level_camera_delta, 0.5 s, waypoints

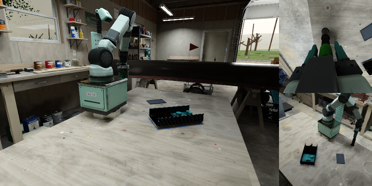R -142 235 1364, 0 100 0, 97 0 -23, 58. Camera 418, 0 26 97, 100 -1 0

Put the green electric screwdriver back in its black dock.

R500447500
